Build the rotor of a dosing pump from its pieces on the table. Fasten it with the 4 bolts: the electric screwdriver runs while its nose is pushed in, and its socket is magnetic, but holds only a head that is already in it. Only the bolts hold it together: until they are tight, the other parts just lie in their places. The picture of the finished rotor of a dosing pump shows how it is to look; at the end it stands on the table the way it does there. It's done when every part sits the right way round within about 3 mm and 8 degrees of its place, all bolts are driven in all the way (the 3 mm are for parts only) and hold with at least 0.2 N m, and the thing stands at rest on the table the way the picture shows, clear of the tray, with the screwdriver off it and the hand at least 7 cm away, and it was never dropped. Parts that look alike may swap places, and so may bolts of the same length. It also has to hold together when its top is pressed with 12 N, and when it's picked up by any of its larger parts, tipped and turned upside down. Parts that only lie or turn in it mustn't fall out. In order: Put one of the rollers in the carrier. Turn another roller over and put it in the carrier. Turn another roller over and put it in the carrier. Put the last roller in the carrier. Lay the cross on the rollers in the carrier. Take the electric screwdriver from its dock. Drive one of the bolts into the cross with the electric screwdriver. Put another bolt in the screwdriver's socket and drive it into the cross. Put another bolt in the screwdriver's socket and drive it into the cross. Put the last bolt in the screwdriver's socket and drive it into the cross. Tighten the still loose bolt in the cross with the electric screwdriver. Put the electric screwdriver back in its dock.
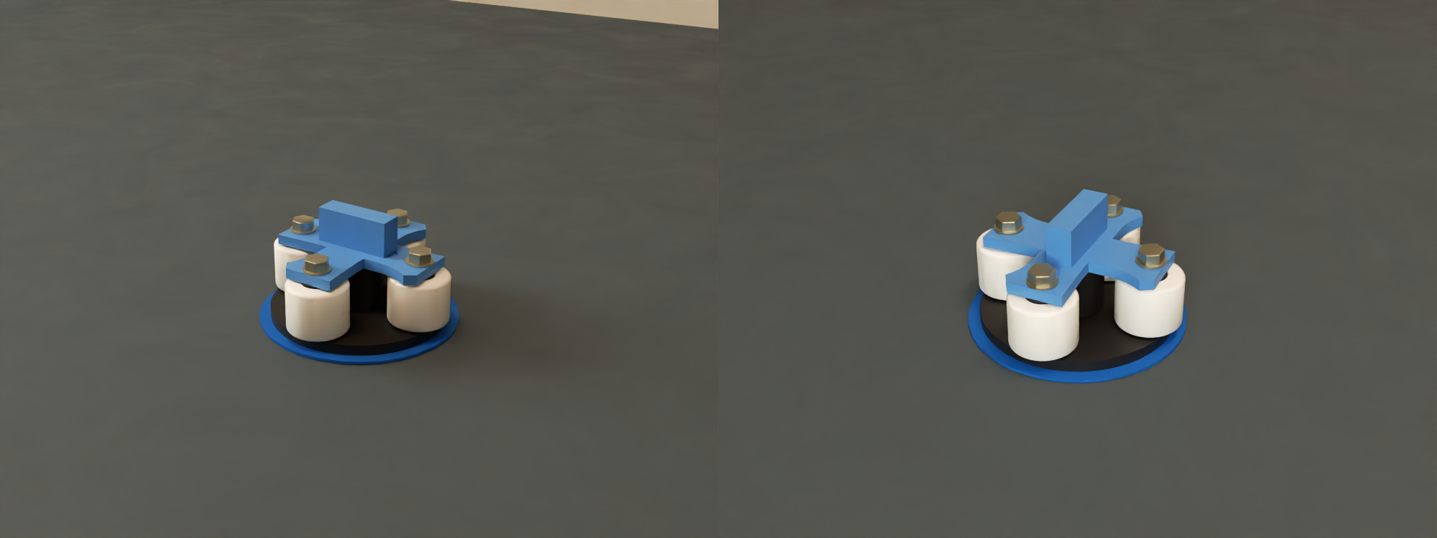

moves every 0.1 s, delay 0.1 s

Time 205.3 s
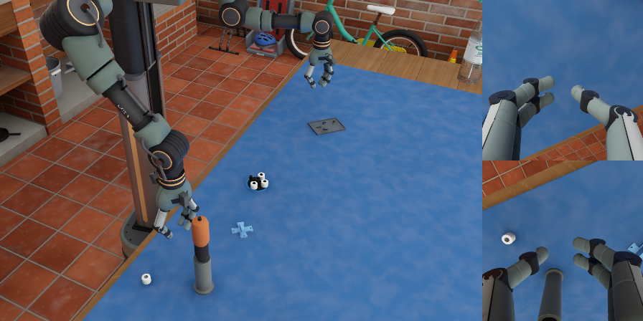C538 R465709445500600501569499572027t500475643i512520645m488520645e420588470 L577712639504600500410503456021t500519646i512482647m488482647e498652658

R466512461499507500500i500507502m500507502
R470515464500507500500t500496502
R474518470500506500500
R482519481499504500500
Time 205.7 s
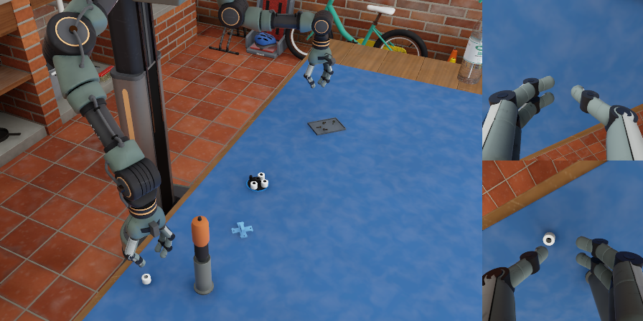C538 R451715428501600501576499565035t500473646i512525647m488525647e415602476 L576712639504600500410504456021t500519646i512482647m488482647e498652658

R491518492
R497510499
R499504501499500501500
hold
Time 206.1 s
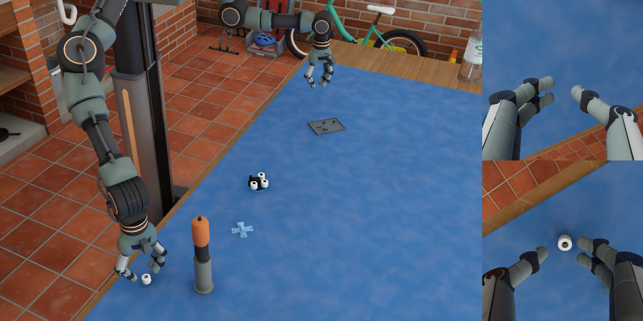C538 R448721425501600501578499563036t500473646i512526647m488526647e418614480 L577712639504600500410504456021t500519646i512482647m488482647e498652658

hold
hold
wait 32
R500503502
R501508502
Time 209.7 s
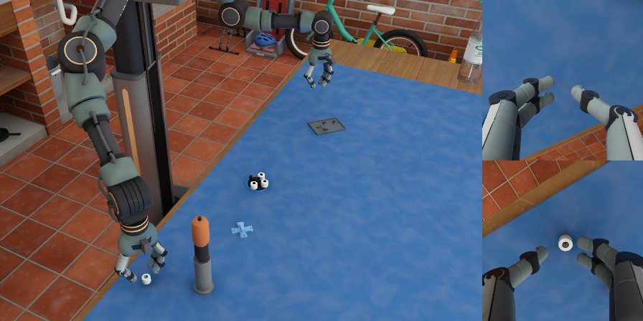C538 R448721424500600500578500563036t500473646i512526647m488526647e418614481 L577712639504600500410504456021t500519646i512482647m488482647e498652658

R501512502
R499511501
R499507502
hold
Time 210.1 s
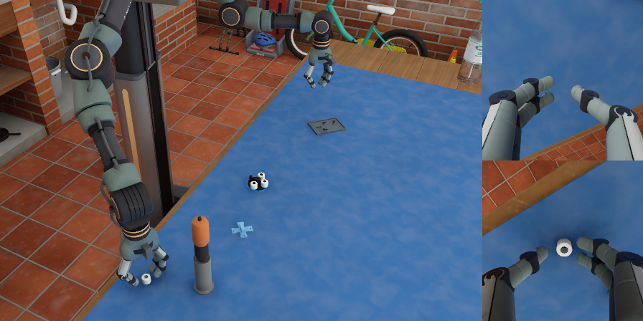C538 R448726425500600500578500563036t500473646i512526647m488526647e421619483 L577712639504600500410504456021t500519646i512482647m488482647e498652658

hold
Rt500504500i500496500m500496500
Rt500505500i500495500m500495500
Rt500505500i500495500m500495500
